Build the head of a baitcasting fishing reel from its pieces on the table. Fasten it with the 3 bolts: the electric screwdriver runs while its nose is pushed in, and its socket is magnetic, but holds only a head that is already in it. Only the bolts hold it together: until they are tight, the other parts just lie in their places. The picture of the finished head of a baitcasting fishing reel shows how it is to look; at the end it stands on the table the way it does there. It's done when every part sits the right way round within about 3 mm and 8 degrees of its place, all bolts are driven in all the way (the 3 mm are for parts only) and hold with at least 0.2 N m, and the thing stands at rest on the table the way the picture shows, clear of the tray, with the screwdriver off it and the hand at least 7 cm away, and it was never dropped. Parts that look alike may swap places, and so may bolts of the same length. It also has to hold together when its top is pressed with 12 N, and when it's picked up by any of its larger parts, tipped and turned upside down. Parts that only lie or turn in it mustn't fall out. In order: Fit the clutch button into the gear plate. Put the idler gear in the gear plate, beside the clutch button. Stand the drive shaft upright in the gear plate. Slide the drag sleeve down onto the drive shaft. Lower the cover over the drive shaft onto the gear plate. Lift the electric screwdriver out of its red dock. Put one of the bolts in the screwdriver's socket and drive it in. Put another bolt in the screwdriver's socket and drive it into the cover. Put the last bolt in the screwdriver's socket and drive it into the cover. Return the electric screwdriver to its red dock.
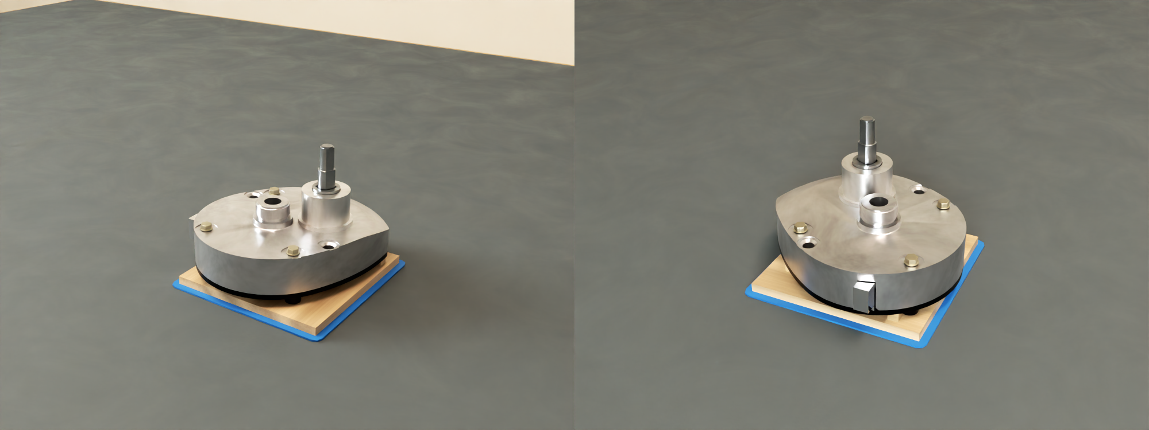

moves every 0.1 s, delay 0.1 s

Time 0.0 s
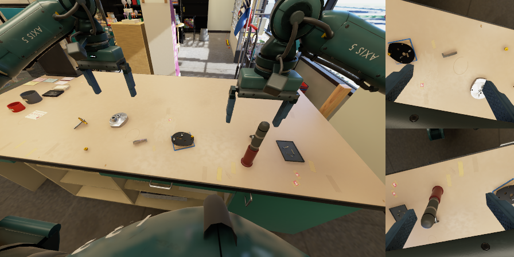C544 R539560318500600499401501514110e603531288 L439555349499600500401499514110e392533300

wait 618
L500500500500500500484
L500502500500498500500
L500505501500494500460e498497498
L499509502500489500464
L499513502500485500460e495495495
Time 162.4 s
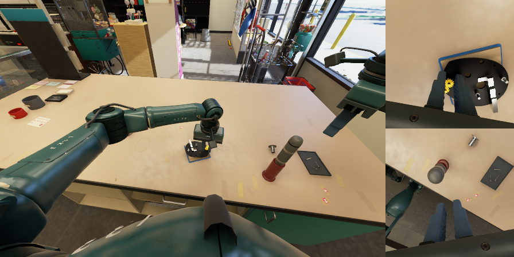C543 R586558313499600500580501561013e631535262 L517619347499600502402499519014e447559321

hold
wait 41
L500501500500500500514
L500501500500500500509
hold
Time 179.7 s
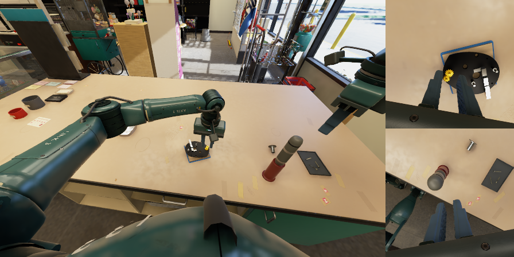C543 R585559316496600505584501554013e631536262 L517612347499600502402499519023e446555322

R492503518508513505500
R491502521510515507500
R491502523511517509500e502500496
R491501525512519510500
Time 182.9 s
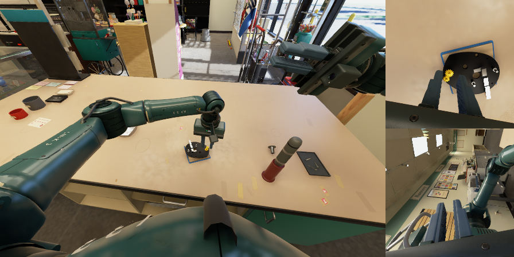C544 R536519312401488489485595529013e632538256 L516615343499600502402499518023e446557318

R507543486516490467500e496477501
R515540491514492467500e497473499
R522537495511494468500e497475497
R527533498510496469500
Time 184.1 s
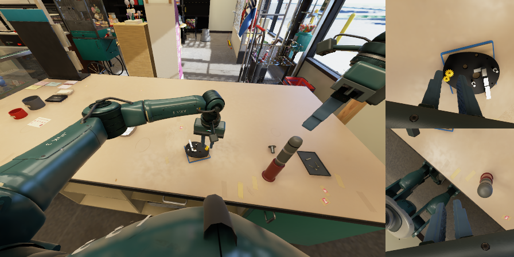C544 R568554308468594491569530566013e628512252 L516614343499600502402499518023e446558318

R527498503503503485500
R523497503503503488500e498491495
R519497502502503490500
R515496501502502492500
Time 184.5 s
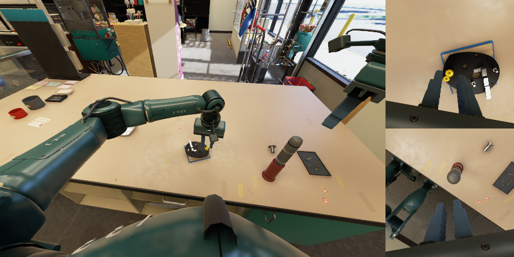C543 R581551312490599497578510562013e627505251 L517612347499600502402499519023e447555322

R511497501502502494500
R507498500501501496500
R503500500
hold
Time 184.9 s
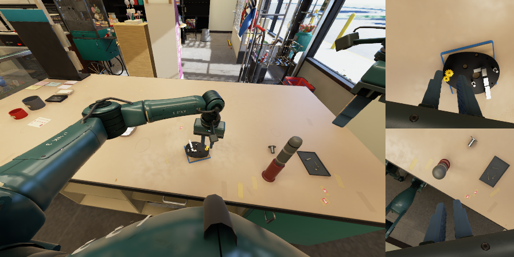C544 R585552310499600500579501561013e627507248 L516615343499600502402499518023e446558318

R500500500
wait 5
L500500500500500500504
L496500501499498500500
L492500501499496499504
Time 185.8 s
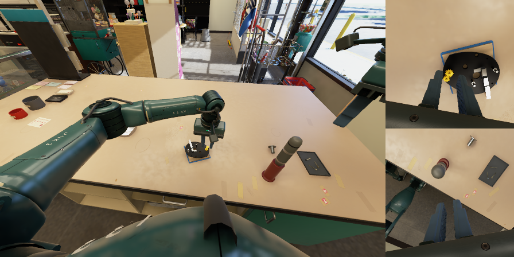C544 R585552310499600500579501562013e627507248 L516615343499600502402499518025e446558318

L484500502499492498500
L475500504499488498504
L466500505499483497500
L459499506499479497500
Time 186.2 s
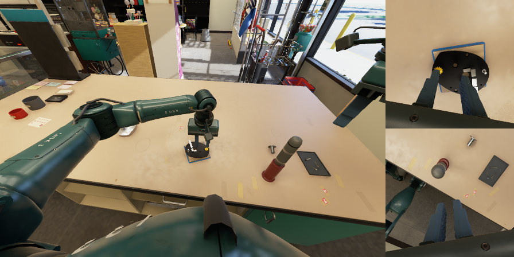C544 R585552310499600500579501562013e627507248 L509615344501600500400501507033e439558317

L454499507498477496500
L452500507498476496500
L451499507498476496500
L452498507498476496504
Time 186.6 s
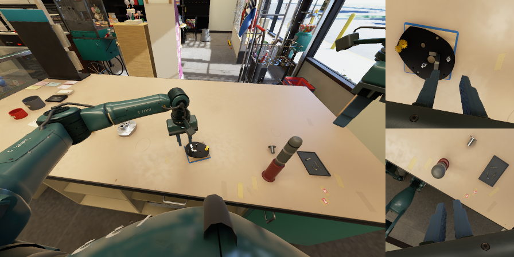C544 R585552310499600500579501562013e627507248 L490614347507600500404507473033e419559312

L452498508497475496500
L451498508497475496497
L451498508498476496500
L451500508498476496500
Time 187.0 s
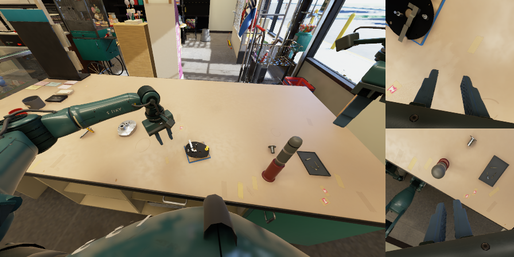C544 R585552310499600500579501562013e627507248 L469613350513599500421511440035e402558303

L451500508498476496500
L452499509498476496500
L452498509498476496500
L451498509498476496500
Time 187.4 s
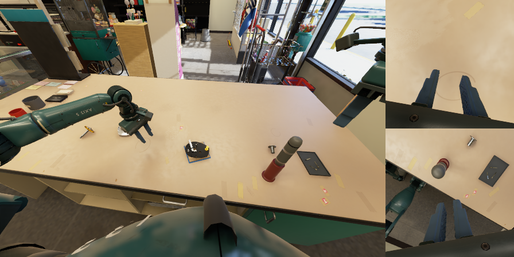C544 R585552310499600500579501562013e627507248 L448613353519598503448513415034e390557293

L451499509498476496500
L451499508498475496500
L451500508498475496500
L450499508499476496500
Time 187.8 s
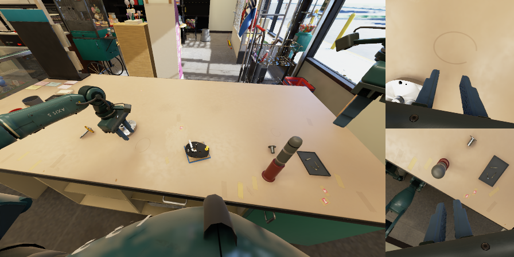C544 R585552310499600500579501562013e627507248 L427613356523597508483512402034e382554284

L450499507499476496500
L450498508498476496500
L450499509498476496500
L450499508498476496500
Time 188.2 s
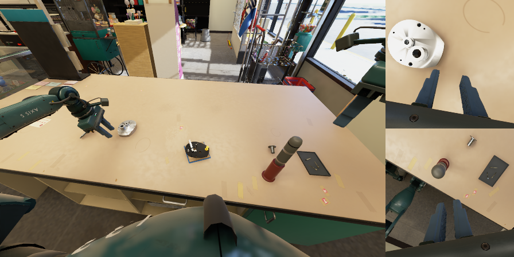C544 R585552310499600500579501562013e627507248 L405612359525596515520510403034e378552277

L450499508498476496500
L450499509498476497500
L452500510498477497500
L456501510499478497500
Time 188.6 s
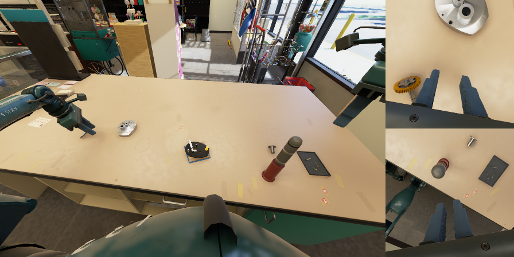C544 R585552310499600500579501562013e627507248 L383612362524595521554505416034e378552277

L464504509499482497500
L473507508499486498500
L484509507499491499500
L493510505500495500500
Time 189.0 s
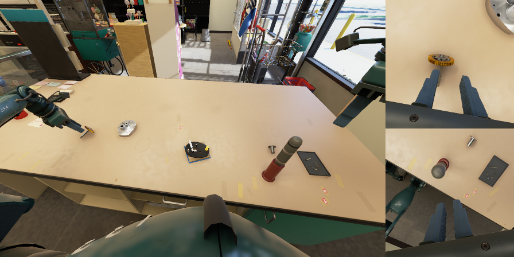C544 R585552310499600500579501562013e627507248 L367613366523594526575500434034e381553282

L498508503
L500506502500499500500
hold
L501501501
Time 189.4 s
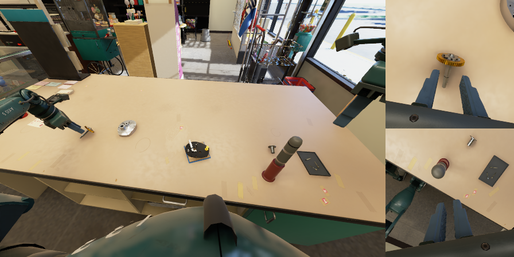C544 R585552310499600500579501562013e627507248 L365617367522594526578499438034e383555285

hold
hold
L500500500
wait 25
L500501500500500500496
L500502502
L501504504500500500494
